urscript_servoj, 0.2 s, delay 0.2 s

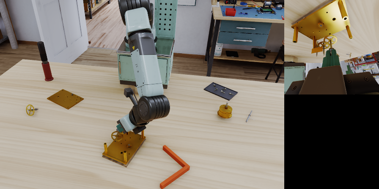R joints -7 64 13 78 -38 78 -18, 479 -6 117, -35 -56 -75, 83 -55 2, 3. Camera 1126 196 719, -81 -16 -56, -19 98 0
servoj([-0.1239, 1.1150, 0.2300, 1.3564, -0.6715, 1.3648, -0.3126])
rq_move(247)

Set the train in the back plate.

servoj([-0.0191, 1.0299, 0.2831, 1.4806, -0.6138, 1.1732, -0.2976])
rq_move(255)
